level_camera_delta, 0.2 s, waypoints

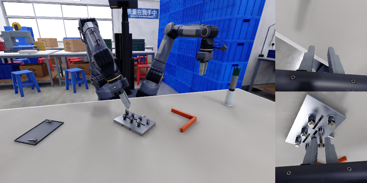R -44 282 575, 41 91 -2, 3 0 100, 14. L 386 197 825, 0 100 -1, -72 -1 -69, 25. Base. Camera 369, 0 36 93, 100 0 0

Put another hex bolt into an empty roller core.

R502502501500500500487 L499500500500501500500 B500499500
